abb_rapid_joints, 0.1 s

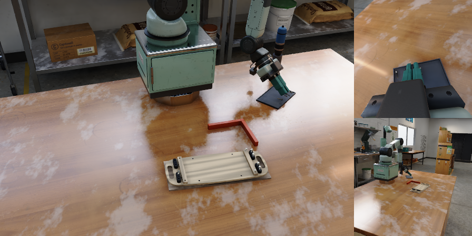R joints -91 64 -4 123 52 -50 12, 163 393 795, 66 38 -65, 49 -87 -1, 6. Camera 1178 -361 1541, -77 24 -59, 30 95 0
MoveAbsJ [-91.5,64.2,-4.2,123.3,52.4,-50.4,11.7], vmax, fine, tool0;
g_MoveTo 6.2;

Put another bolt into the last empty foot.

MoveAbsJ [-88.3,59.9,-4.3,126.6,51.8,-47.1,12.1], vmax, fine, tool0;
g_MoveTo 3.9;
